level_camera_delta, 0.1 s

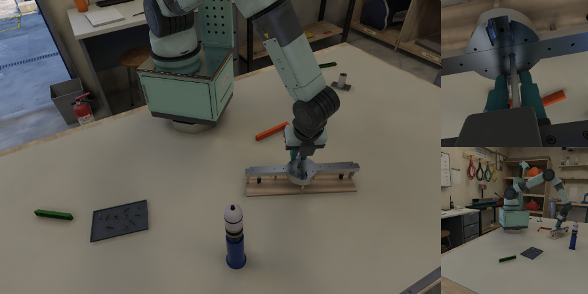R 177 586 587, 0 94 33, -100 0 -1, 19. Camera 670, -5 68 73, 100 7 0

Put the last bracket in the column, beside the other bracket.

R500501500500500499495
